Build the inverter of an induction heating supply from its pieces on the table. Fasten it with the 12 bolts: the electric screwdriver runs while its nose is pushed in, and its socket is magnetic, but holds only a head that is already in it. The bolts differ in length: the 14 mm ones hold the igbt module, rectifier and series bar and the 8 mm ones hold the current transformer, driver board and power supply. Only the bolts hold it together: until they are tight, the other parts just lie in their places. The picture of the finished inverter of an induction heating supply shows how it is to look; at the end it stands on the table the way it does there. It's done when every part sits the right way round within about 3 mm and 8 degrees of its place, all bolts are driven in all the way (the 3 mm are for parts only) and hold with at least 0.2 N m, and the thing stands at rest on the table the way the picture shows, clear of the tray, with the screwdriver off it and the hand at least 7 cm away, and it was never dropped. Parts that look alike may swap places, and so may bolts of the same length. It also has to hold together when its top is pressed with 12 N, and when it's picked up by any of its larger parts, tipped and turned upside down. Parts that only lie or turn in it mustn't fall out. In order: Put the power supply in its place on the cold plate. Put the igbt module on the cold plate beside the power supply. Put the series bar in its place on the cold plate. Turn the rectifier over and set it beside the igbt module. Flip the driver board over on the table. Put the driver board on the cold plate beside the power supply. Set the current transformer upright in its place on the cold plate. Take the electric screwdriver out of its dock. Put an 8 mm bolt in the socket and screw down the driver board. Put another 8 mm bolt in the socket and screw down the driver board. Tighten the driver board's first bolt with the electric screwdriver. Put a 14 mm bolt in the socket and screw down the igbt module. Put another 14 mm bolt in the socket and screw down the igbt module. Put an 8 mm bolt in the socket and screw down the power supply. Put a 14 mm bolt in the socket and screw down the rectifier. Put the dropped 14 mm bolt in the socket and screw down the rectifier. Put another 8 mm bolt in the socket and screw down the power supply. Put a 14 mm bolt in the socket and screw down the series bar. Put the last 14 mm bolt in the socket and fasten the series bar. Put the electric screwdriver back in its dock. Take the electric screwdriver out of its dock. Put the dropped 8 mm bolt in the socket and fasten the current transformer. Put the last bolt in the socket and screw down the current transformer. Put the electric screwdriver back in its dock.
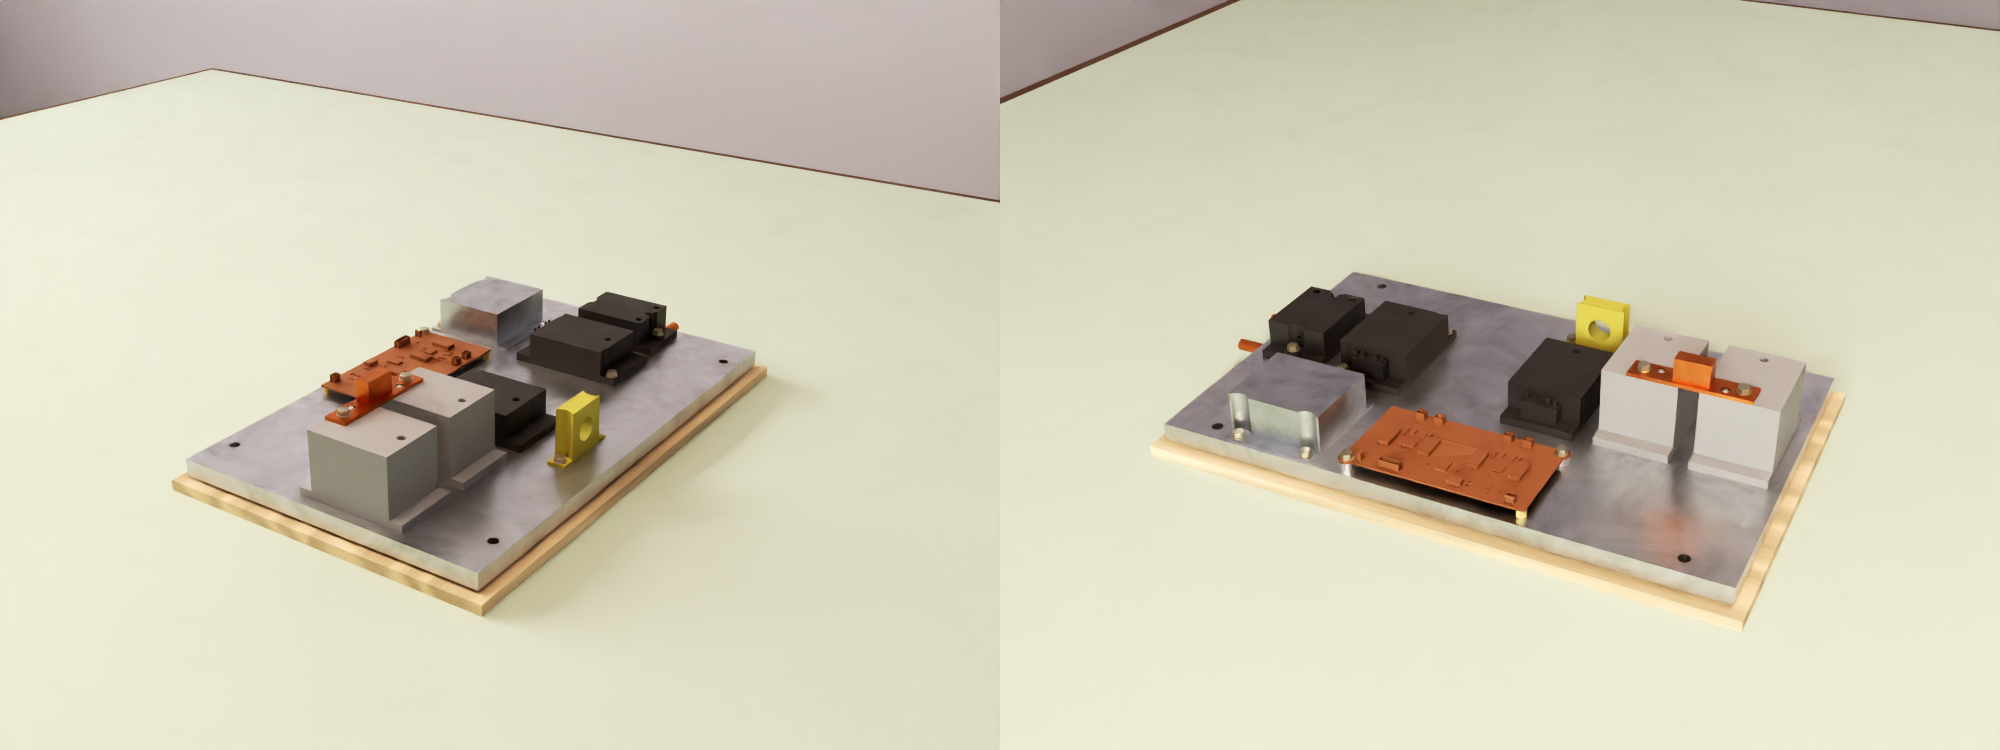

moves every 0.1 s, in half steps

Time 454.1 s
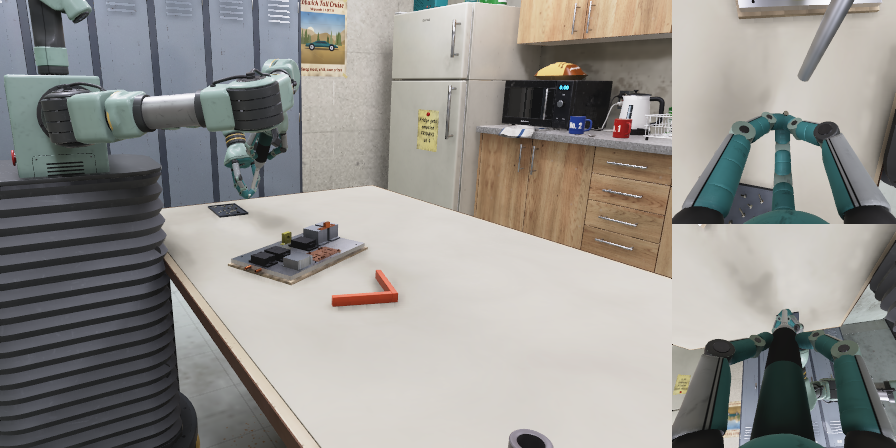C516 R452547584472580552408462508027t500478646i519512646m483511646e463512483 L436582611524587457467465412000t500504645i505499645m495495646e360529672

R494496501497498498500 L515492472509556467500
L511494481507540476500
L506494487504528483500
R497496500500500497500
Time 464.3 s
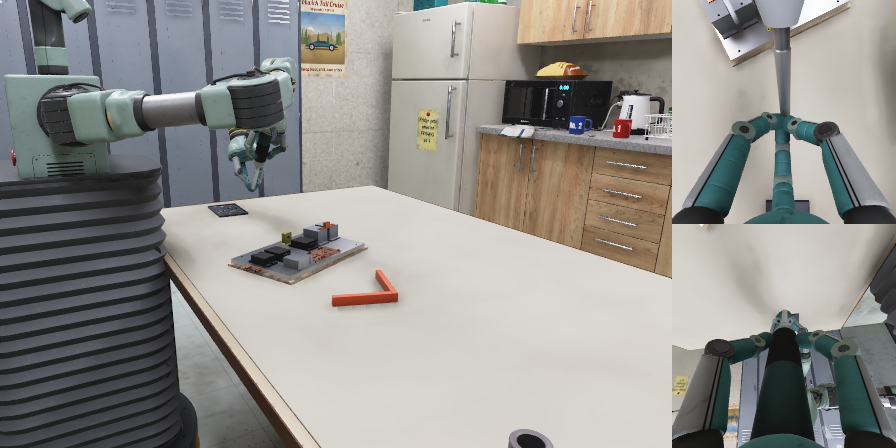C516 R451547584473581551407464508027t500478646i519512646m483511646e463511484 L440575605526585454442476422000t500504645i505499645m495495646e366526670

L498500496
hold
Ri463476467 L500498497
R498494499 L500496500
L498494499
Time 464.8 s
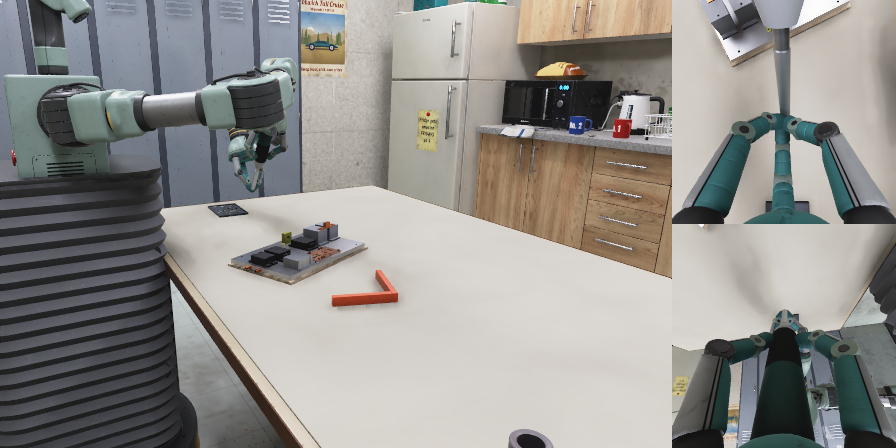C516 R451547584473582551407464508027t500478646i519512646m483510646e463511484 L440575604526585454442476422000t500504645i505499645m495495646e366526670

Ri463477467 L498494499
hold
L497498500
L496502502
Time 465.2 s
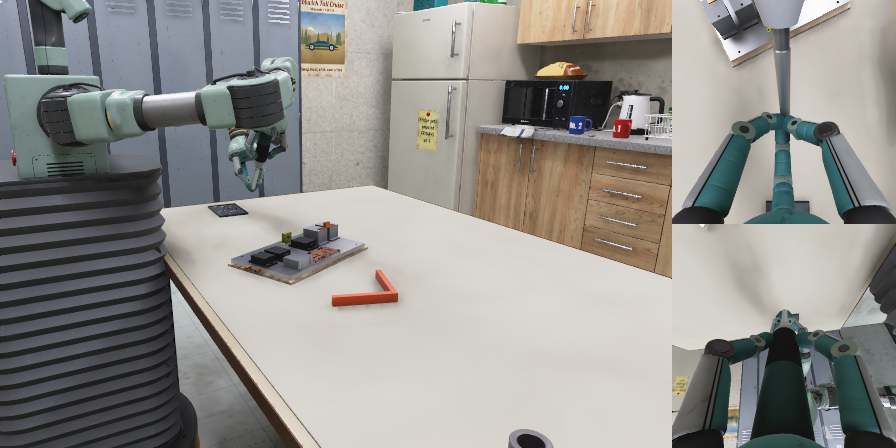C516 R451547584473581551407464508027t500478646i519512646m483511646e463511484 L441575604526585454442476422000t500504645i505499645m495495646e366526669

L494506505
L491512509
L489518516
L483524525
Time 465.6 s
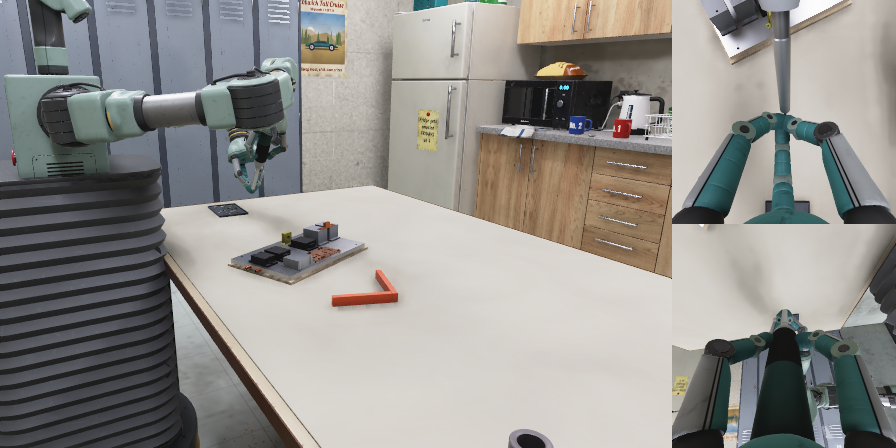C516 R451547584473581551407464508027t500478646i519512646m483511646e463511484 L440577605526585454442476422000t500504645i505500645m496495646e365527670

L480530532
L476530537
L478524531
L483514520
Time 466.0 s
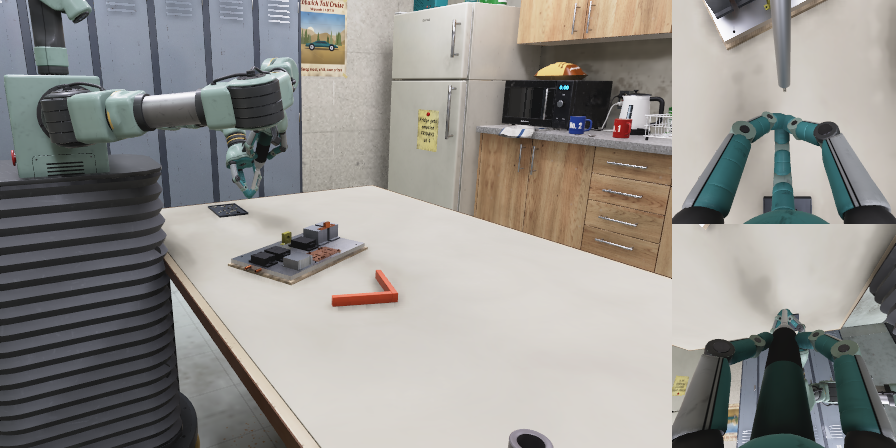C516 R451547584473581551407464508027t500478646i519512646m483511646e463511484 L437582611526585454442476422000t500504645i505500645m496495646e360530672

hold
hold
hold
hold
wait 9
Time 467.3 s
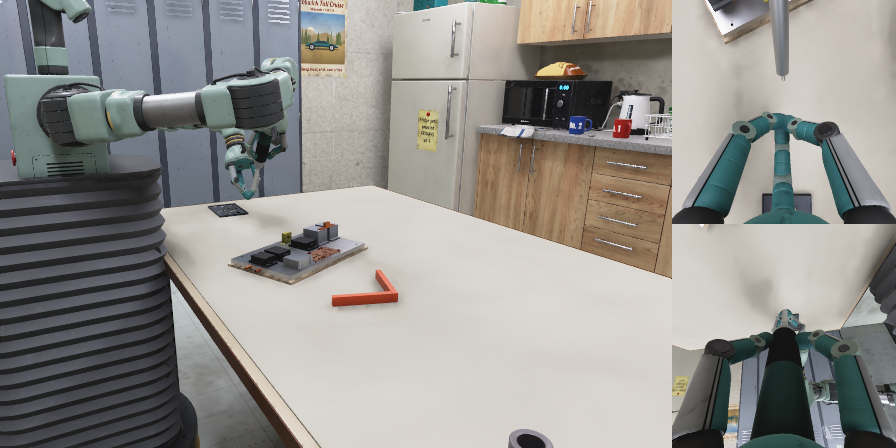C516 R451547584473581551407464508027t500478646i519512646m483511646e463511484 L436583612526585454442476422000t500504645i505500645m496495646e359530673

hold
hold
hold
hold
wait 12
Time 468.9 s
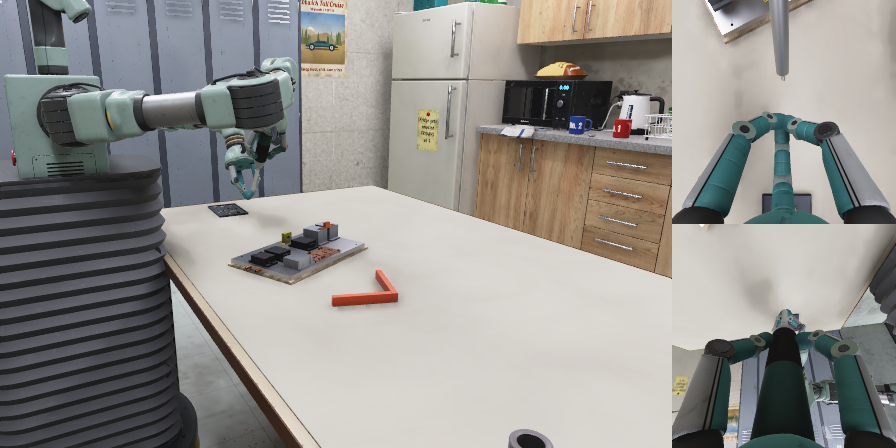C516 R451547584473581551407464508027t500478646i519512646m483511646e463511484 L436583612526585454442476422000t500504645i505500645m496495646e359530673

hold
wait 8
Lt500472478i466517466m534523464
R501496491498500499500 L495498504t500479485i473513476m527518475
R508496481497500498500 L491498513t500495496i490503493m509508492
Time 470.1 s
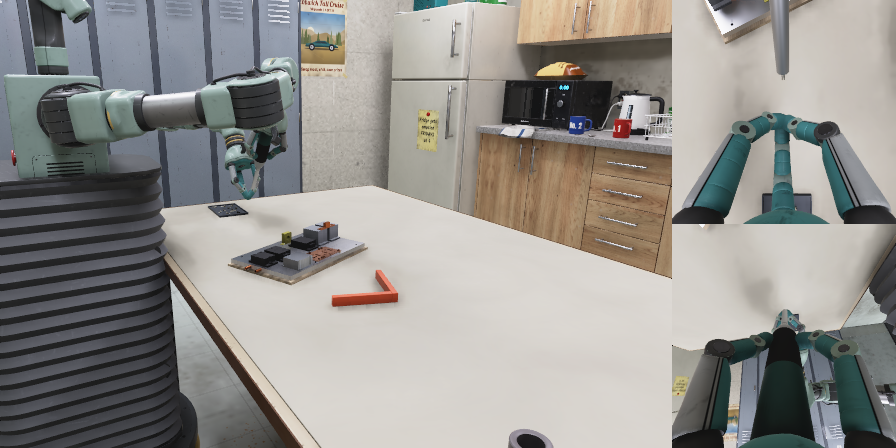C516 R452547584473582551407464508027t500478646i519512646m483511646e463511484 L436583612526585454442476422000t500504646i505500645m496495646e359530673

R521496463491500496500 L483500527501494506500t500506501i504495501m496500500
R531496446486500492500 L476500542501488508500t500507501i505494502m494499501
R544496426481500489500e490468469 L469502559504478515500
R553498410476500486500 L462502576507470522500
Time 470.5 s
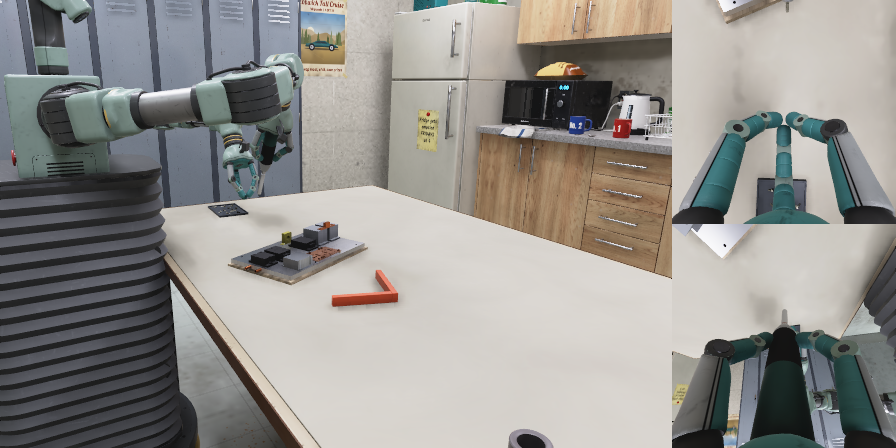C516 R457548575476586544406469510027t500478646i519512646m483511646e462508480 L432584620524587457449474418006t500511647i509494647m490494647e355530675

R564498398474500484500 L457504589509460529500i501499500
R569498392473500483500 L454508600511452532500
R571498389470500484500 L451512605513444534500
R572498384468500483500 L453512609515438535500
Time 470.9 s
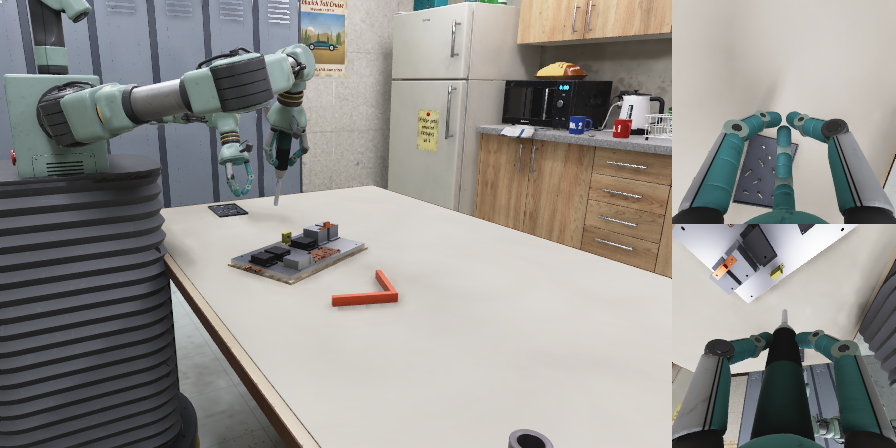C516 R469548558484594531403479514027t500478646i519512646m483511646e459503473 L425585636519593468477472407008t500512647i510494647m490494647e348526678

R570498386468500483500 L450512609517436534500
R569498387468500483500 L450508609519434533500
R565498389470500484500 L450508609520434531500
R563496393473500483500 L450510606522434528500
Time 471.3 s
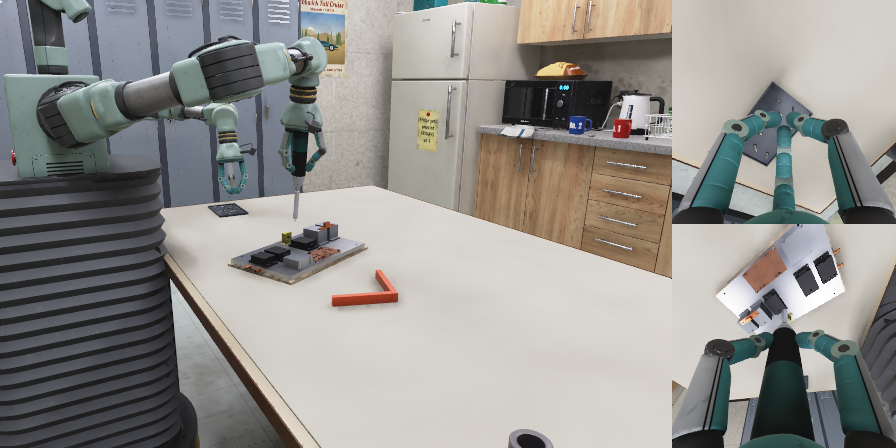C516 R480549539493599515402491517027t500478646i519512646m483511646e456498467 L417587653510598482517481403008t500512647i510494647m490494647e343522680

R557496405474500484500 L453514602522438525500
R549496420478500487500m533481476 L457520592522442521500
R535496439482500490500 L466526576518452515500
R524494458487500494500 L472532561516462511500
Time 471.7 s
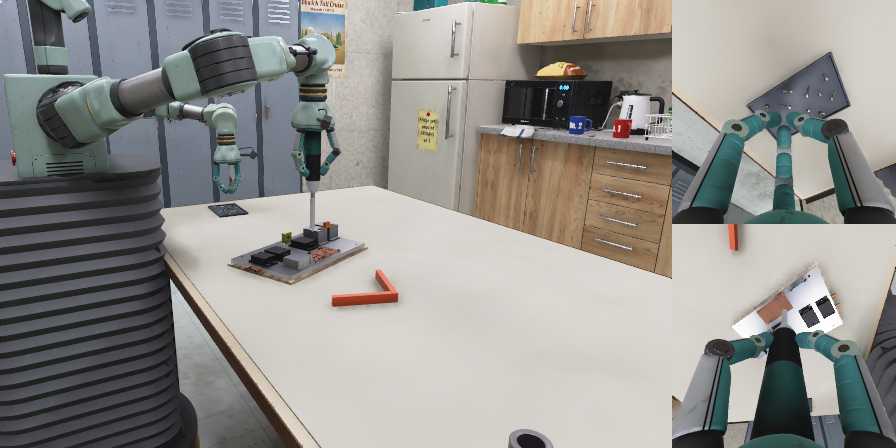C516 R488549527500600504402499518027t500478646i519512646m483510646e454496463 L411591668503600495547495412008t500512647i510494647m490494647e340520680

R513494475 L480534542511474508500
L484534526507484505500
L491528513
L494520505502496501500
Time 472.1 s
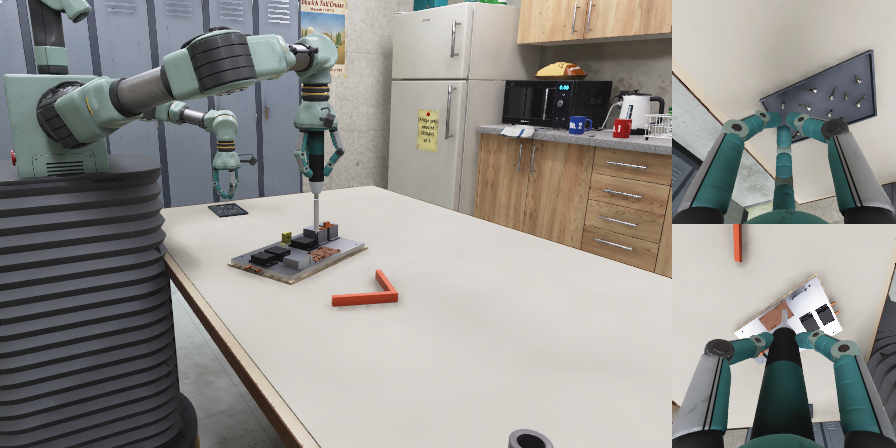C516 R490549524500600502402500517027t500478646i519512646m483510646e453495462 L409597673500600499555499417008t500512647i510494647m490494647e340522680

hold
L498504499
hold
hold
hold
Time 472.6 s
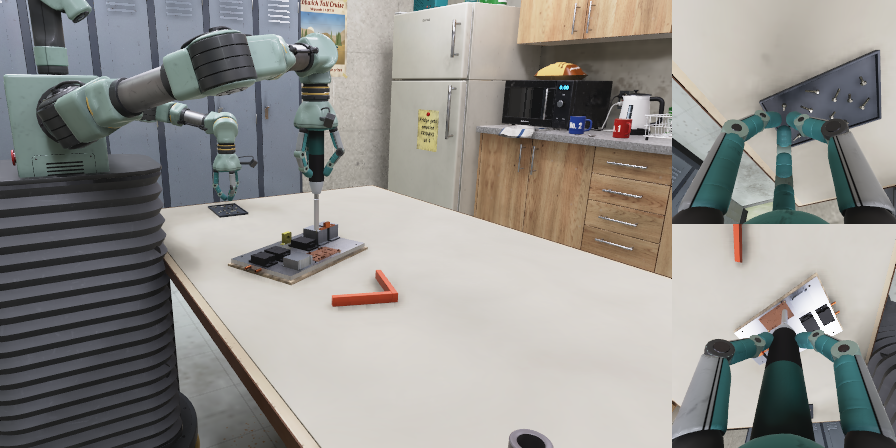C516 R490549524501600502402500518027t500478646i519512646m483510646e453495462 L409598673500600499555500417008t500512647i510494647m490494647e340523680

hold
hold
hold
hold
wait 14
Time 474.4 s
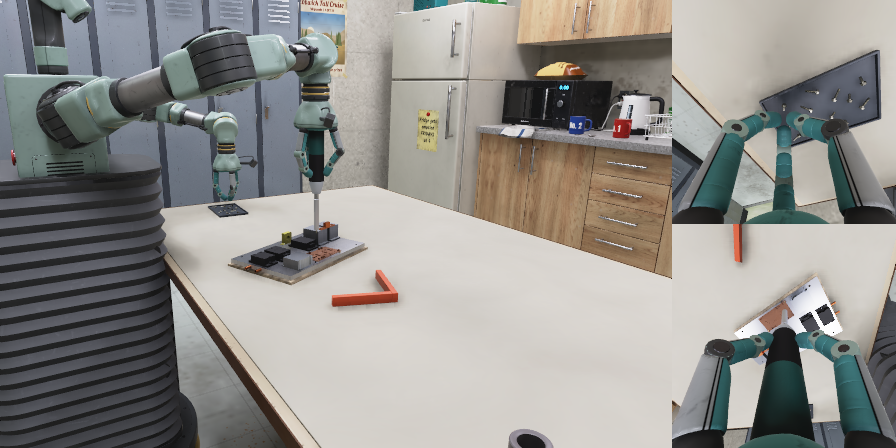C516 R490549524501600502402500518027t500478646i519512646m483510646e453495462 L409598673500600499555500417008t500512647i510494647m490494647e340523680

hold
hold
hold
hold
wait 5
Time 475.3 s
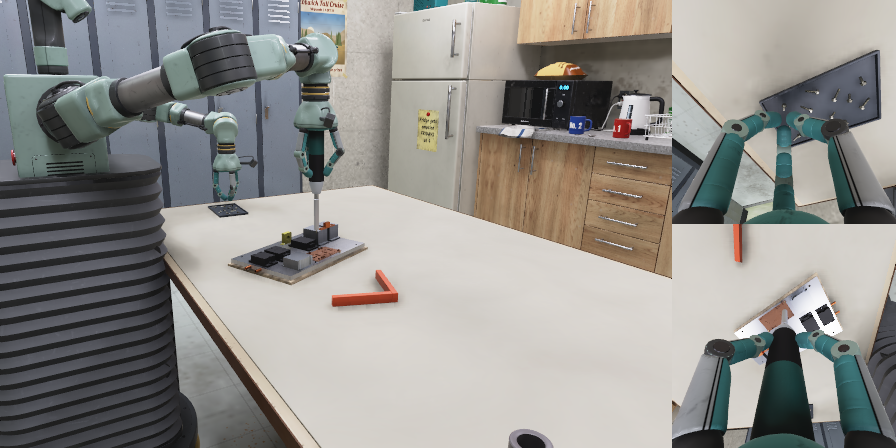C516 R490549524501600502402500518027t500478646i519512646m483510646e453495462 L409598673500600499555500417008t500512647i510494647m490494647e340523680

hold
hold
hold
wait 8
Rm534482475
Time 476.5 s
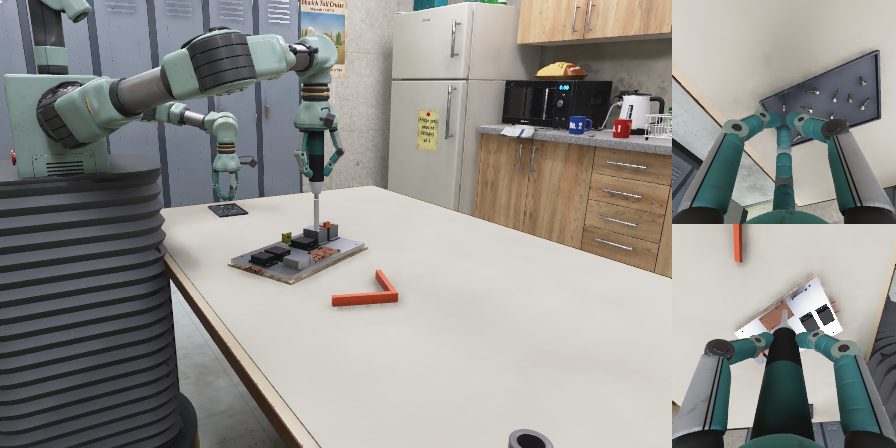C516 R490549524501600502402500518027t500478646i519512646m483511646e453495462 L409598673500600499555500417008t500512647i510494647m490494647e340523680

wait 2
R498500499 L497500500500502500500
R498508499 L497506500501506498500
R500524497m533481475 L497514500501510498500
R498542496 L498520499501512498500
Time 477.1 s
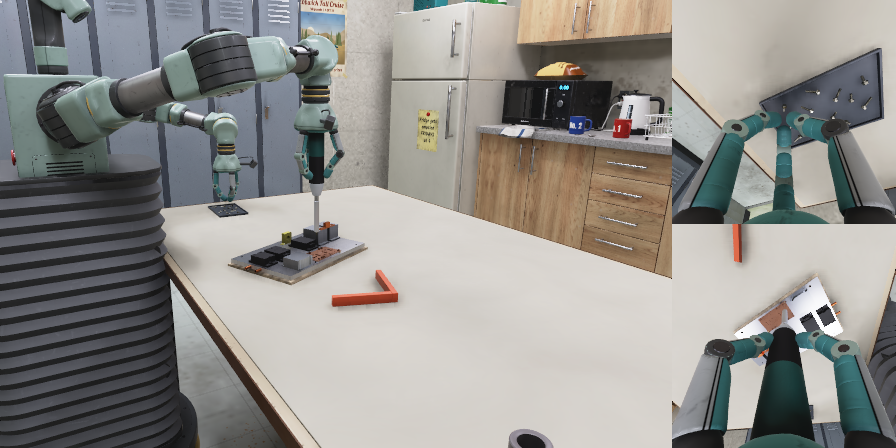C516 R490551524501600502402500518027t500478646i519512646m483511646e454496462 L409599673500600500553500415008t500512647i510494647m490494647e340524680

R498554496498500499500 L498522499500510500500
R498560496e507526500 L498522499
R500552497 L498518499
R498540499 L498514499
